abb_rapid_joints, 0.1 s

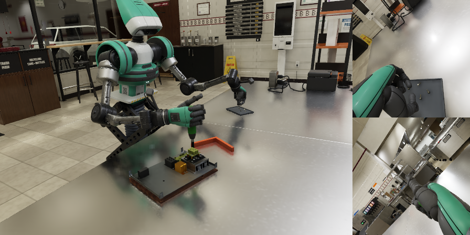R joints 21 33 9 85 115 -34 8, 635 -343 213, 49 87 6, 86 -50 12, 0, tips 66 95 80, 22 46 77, 5 44 76, -11 41 75, -29 45 75. L joints 45 5 -14 78 -27 -112 84, 581 275 36, 0 -1 -100, -7 -100 1, 4, tips 17 -33 106, 18 -62 108, 6 -43 74, -10 -40 66, -21 -39 59. Torso joints 208. Base. Camera 1034 -1159 484, -51 80 -32, 85 52 -6
T_ROB_R: MoveAbsJ [20.7,33.5,9.2,85.4,114.9,-33.6,8.4], vmax, fine, tool0;
T_ROB_R: g_MoveTo 0.0;
T_ROB_R: Set_thumb [65.5,95.1,80.1];
T_ROB_R: Set_index [21.9,45.8,77.0];
T_ROB_R: Set_middle [4.7,43.8,76.2];
T_ROB_R: Set_ring [-11.4,41.3,74.7];
T_ROB_R: Set_little [-28.7,44.6,75.0];
T_ROB_L: MoveAbsJ [44.6,4.9,-13.7,78.1,-26.9,-112.2,84.2], vmax, fine, tool0;
T_ROB_L: g_MoveTo 4.4;
T_ROB_L: Set_thumb [17.4,-33.1,106.0];
T_ROB_L: Set_index [18.0,-61.7,107.8];
T_ROB_L: Set_middle [6.4,-43.3,74.0];
T_ROB_L: Set_ring [-9.7,-39.9,65.8];
T_ROB_L: Set_little [-21.4,-38.5,59.2];
Set_torso [208.4];
Set_base [0.0,0.0,0.0];

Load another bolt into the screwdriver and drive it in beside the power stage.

T_ROB_R: MoveAbsJ [20.5,33.6,9.0,85.6,114.7,-33.5,8.5], vmax, fine, tool0;
T_ROB_R: Set_thumb [64.5,95.2,80.4];
T_ROB_R: Set_index [22.2,46.5,74.3];
T_ROB_R: Set_middle [4.7,44.8,73.0];
T_ROB_R: Set_ring [-11.5,42.3,72.4];
T_ROB_R: Set_little [-28.8,44.8,74.0];
T_ROB_L: MoveAbsJ [44.6,4.9,-13.7,78.2,-26.9,-112.2,84.2], vmax, fine, tool0;
T_ROB_L: g_MoveTo 4.1;
T_ROB_L: Set_thumb [17.5,-32.9,106.1];
T_ROB_L: Set_index [18.0,-61.8,107.8];
T_ROB_L: Set_middle [6.4,-43.2,74.0];
T_ROB_L: Set_ring [-9.8,-39.8,65.8];
T_ROB_L: Set_little [-21.1,-38.6,58.4];
Set_base [0.0,-0.2,0.0];
